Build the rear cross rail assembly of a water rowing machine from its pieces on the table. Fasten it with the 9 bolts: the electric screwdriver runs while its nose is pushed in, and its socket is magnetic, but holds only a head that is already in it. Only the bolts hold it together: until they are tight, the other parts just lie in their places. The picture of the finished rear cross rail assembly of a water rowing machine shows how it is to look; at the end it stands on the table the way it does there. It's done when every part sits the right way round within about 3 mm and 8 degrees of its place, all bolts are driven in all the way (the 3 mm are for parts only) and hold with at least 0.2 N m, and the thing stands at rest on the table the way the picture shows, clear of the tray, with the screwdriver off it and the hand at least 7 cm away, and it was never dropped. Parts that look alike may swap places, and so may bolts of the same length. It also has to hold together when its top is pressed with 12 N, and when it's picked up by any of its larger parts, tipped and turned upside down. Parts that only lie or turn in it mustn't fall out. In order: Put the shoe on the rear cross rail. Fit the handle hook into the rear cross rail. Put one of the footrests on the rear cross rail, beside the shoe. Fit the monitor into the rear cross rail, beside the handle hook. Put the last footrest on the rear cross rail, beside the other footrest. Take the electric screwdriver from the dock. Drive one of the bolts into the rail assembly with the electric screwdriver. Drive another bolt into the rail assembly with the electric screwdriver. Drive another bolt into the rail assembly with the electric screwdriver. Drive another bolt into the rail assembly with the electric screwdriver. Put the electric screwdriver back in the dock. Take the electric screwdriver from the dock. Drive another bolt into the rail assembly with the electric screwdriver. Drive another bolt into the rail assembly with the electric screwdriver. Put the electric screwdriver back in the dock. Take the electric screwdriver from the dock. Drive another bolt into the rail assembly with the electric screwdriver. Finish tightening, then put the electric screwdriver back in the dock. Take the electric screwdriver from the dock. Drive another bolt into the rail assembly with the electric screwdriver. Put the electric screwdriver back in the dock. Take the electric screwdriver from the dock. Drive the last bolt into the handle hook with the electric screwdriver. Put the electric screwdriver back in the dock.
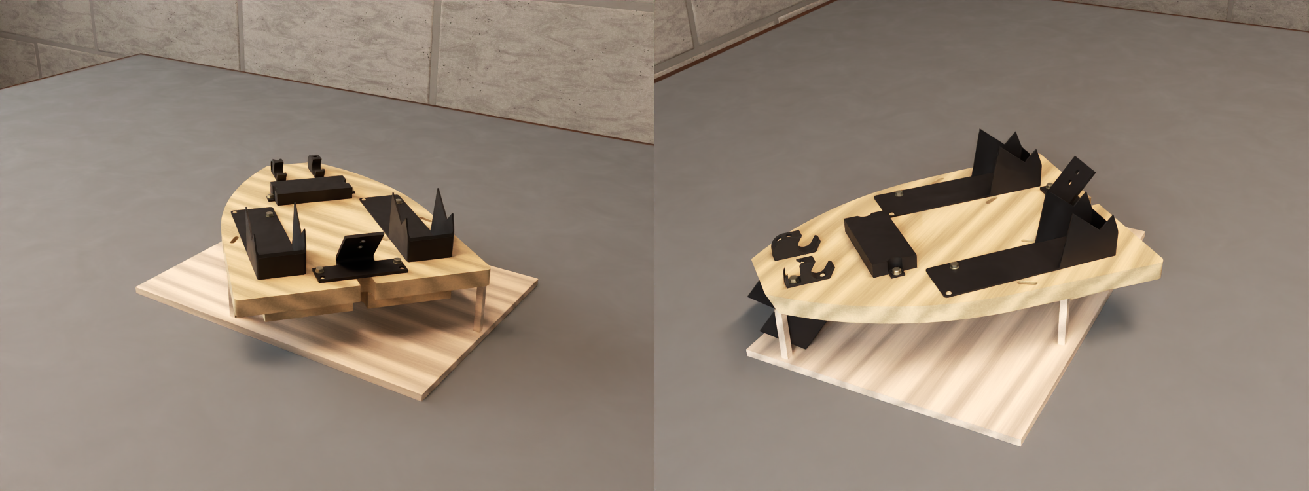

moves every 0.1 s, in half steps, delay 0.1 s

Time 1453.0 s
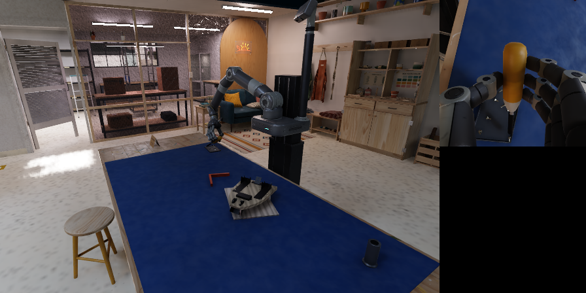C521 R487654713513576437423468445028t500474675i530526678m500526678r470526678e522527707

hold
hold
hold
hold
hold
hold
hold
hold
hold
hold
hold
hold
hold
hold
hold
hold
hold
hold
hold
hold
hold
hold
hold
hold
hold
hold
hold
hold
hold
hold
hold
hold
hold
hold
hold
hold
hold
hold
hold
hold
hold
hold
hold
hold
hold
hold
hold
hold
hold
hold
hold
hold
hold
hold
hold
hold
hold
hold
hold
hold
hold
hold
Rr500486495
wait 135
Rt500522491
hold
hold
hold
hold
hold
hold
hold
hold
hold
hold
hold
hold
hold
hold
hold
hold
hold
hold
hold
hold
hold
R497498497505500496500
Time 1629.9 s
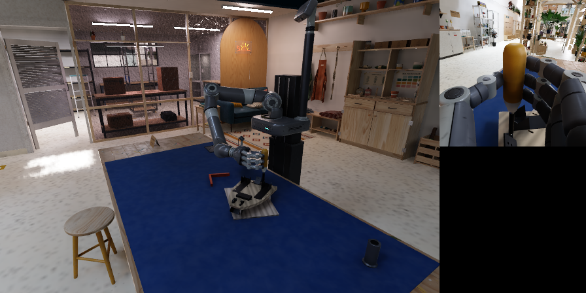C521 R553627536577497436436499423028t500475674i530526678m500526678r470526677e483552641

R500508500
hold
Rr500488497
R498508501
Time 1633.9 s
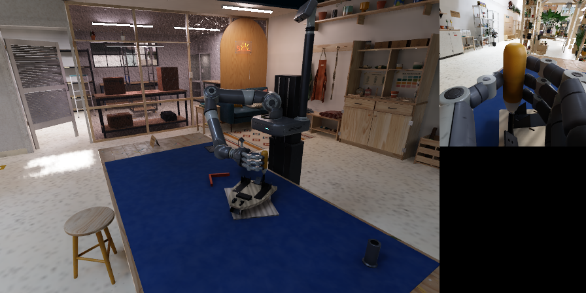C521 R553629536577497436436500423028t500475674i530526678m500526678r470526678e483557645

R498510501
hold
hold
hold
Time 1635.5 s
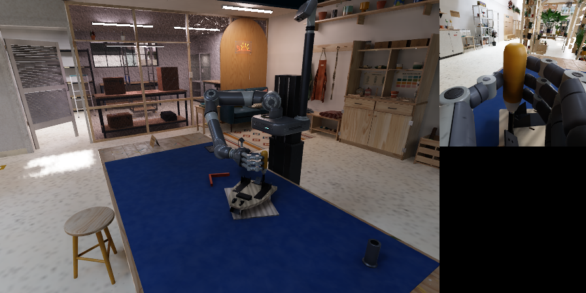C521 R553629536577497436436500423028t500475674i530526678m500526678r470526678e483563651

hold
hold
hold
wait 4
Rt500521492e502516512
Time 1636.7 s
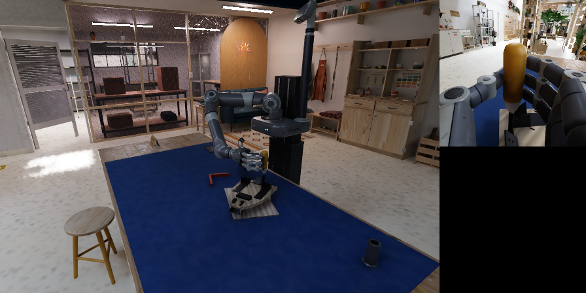C521 R553629536577497436436500423028t500475674i530526678m500526678r470526678e483565652

R497504500500494500500
R496500498501490502500
R497498497501494502500
R500494500500498500500
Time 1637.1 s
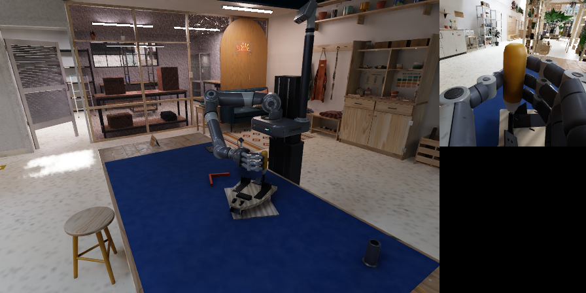C521 R553628536580497440440500420028t500475674i530526678m500526678r470526678e483563649

R500488500
R499484498
R499478498
R498478501501500502500
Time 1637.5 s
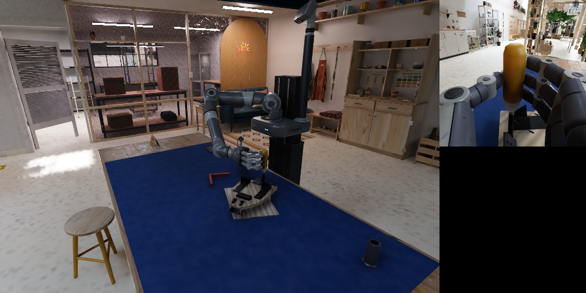C521 R552626536580497440440500420028t500475674i530526678m500526678r470526678e483560650

R498484501
R500490500
hold
hold
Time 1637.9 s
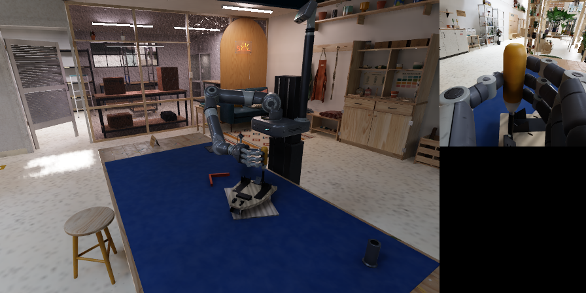C521 R552623536580498440440500420028t500475674i530526678m500526678r470526678e483558650

hold
hold
hold
hold
hold
hold
hold
R500498500
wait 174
R500498500
R500490500
R502480499
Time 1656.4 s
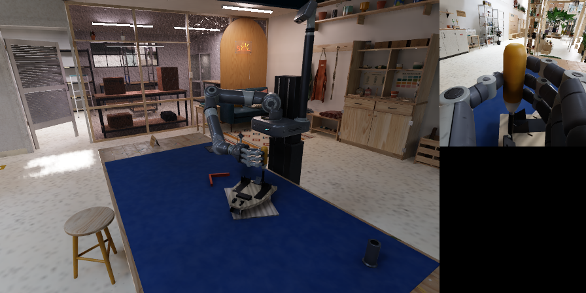C521 R552623536580498440440500420028t500475674i530526678m500526678r470526678e483558650

R502462493503502497500
R502444483508506494500
R500428472513510494500
R498420463519514492500
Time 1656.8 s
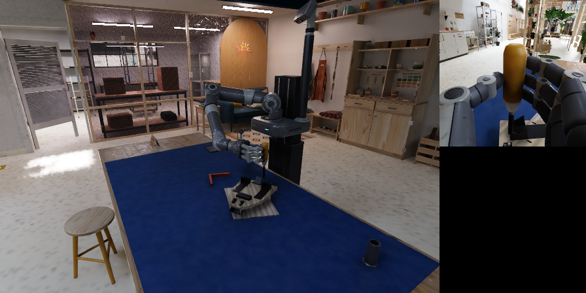C521 R552615534579498438438504421028t500475674i530526678m500526678r470526678e484552651

R498424457522516489500
R497432453525518487500
R498446450528518487500
R499458452528518487500
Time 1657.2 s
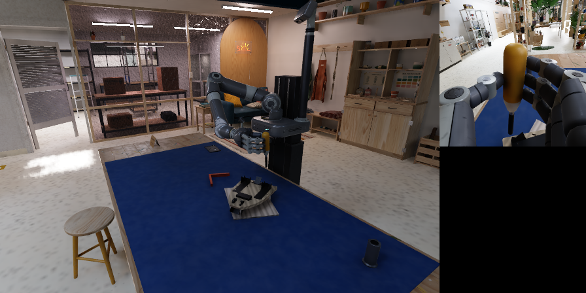C521 R552597523570505429430524433028t500475674i530526678m500526678r470526678e491530648

R503470453528516487500
R504480458530516486500
R508490460531516487500
R512496461531514487500
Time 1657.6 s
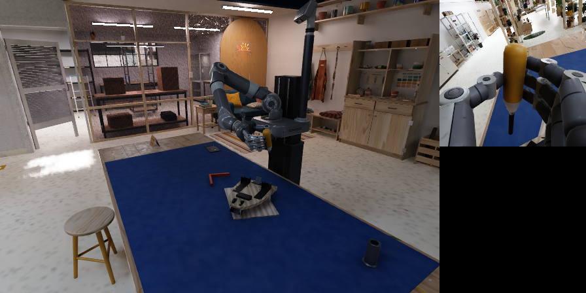C521 R552592514563514424427543447028t500475674i530526678m500526678r470526678e496520643

R518504462532514489500
R518512462534514490500
R521520462532514492500
R523528462532512492500
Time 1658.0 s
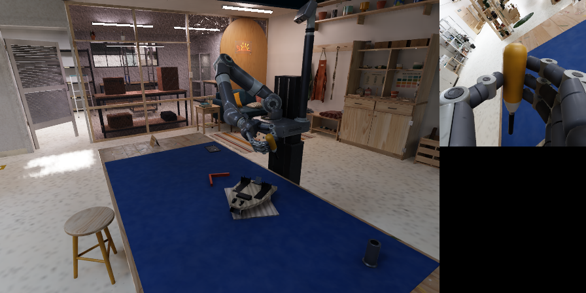C521 R556594504557530423427562471028t500475674i530526678m500526678r470526678e506507629

R528540461532512495500
R532548458532512497500
R536554452530512501500
R536560447525512505500
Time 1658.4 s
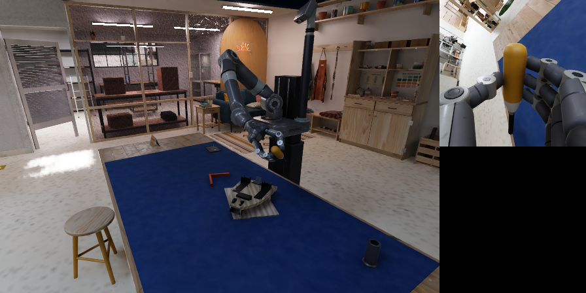C521 R563604495552546428429570493028t500475674i530526678m500526678r470526678e512504613

R534560438515510509500
R531556433507506512500e503542422
R531548433501504514500e534522415
R532538432497502515500e553510417
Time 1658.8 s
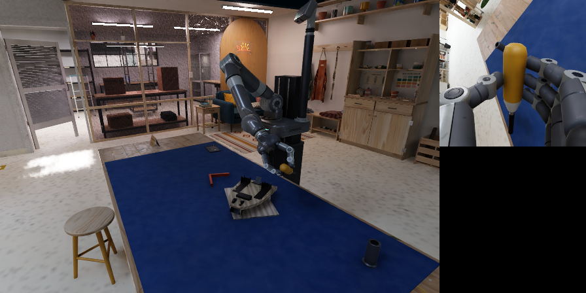C521 R570618480545556430424565504028t500475674i530526678m500526678r470526678e515512595

R532530429491502515500e562508421
R530522426486500517500e572506420
R533516421481498518500
R543508417477496519500
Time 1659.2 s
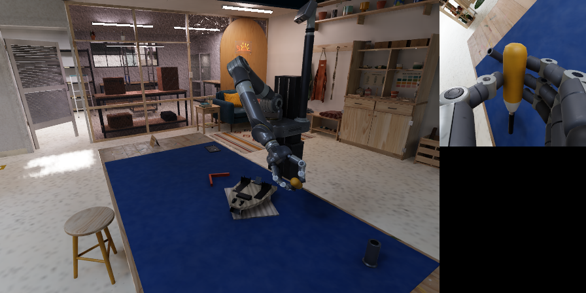C521 R577624466539556427419558500028t500475674i530526678m500526678r470526678e525515582

R551500417474496519500e588514430
R552494418471494519500
R553488423468492518500
R558482429467492517500
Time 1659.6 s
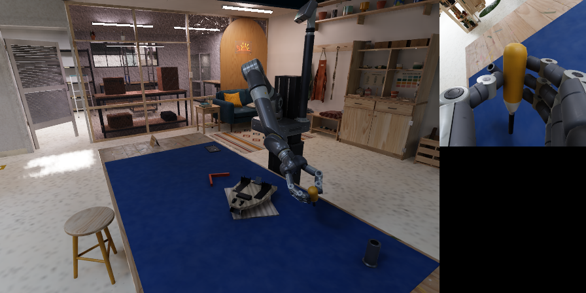C521 R589625445536545418411544485028t500475674i530526678m500526678r470526678e545521563

R563478435466492515500e554536458
R567476442466490515500
R567474450467490514500
R572474456466488512500
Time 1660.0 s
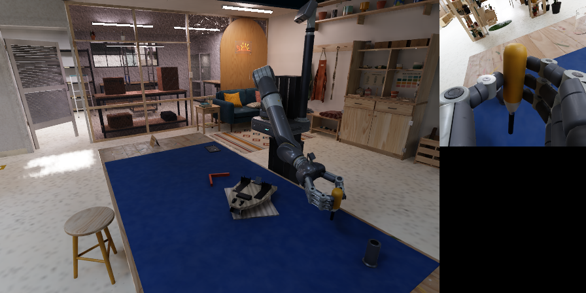C521 R603620431539528412409528469028t500475674i530526678m500526678r470526678e557529555

R576476463465488511500m500489497
R575482469465488511500
R572488474466488510500
R564494483469490507500
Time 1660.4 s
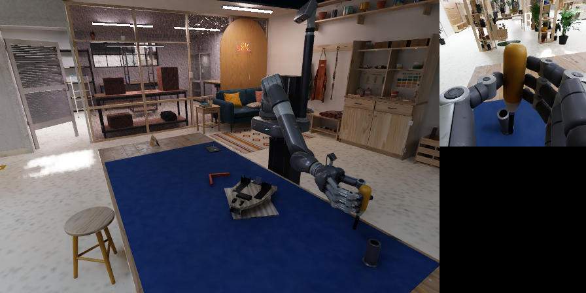C521 R621616423546509412411511455028t500475674i530526678m500526678r470526678e566540548

R548500492477492506500
R532508497484494503500
R517510499
R506510501
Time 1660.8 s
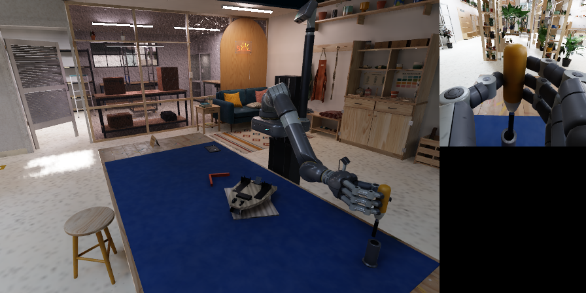C521 R631617421551498414414501449028t500475674i530526678m500526678r470526678e570548546

R500504500498500501500
hold
hold
R498498501
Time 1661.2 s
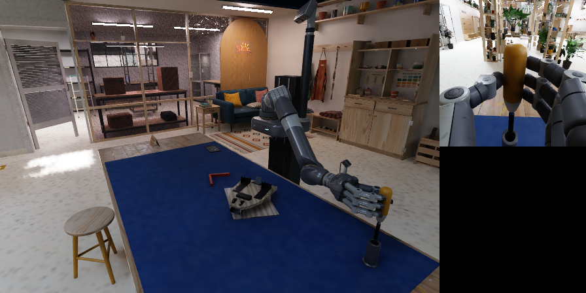C521 R631618420551498414414500449028t500475674i530526678m500526678r470526678e570549545

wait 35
Rr500486495
hold
hold
Rr500487496
hold
hold
hold
hold
hold
hold
hold
hold
hold
hold
hold
hold
hold
hold
hold
hold
hold
hold
hold
hold
hold
hold
hold
hold
hold
R500502500
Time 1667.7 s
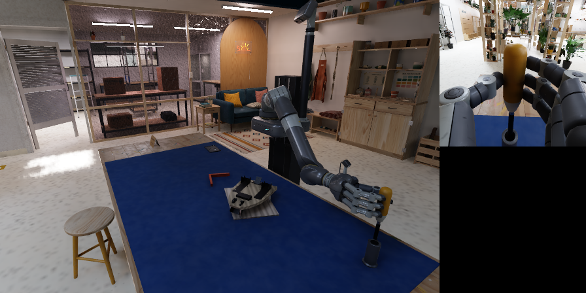C521 R631618420551498414414500449028t500475674i530526678m500526678r470526678e570549545

R500510500
R498524501
R498536501
R502546499
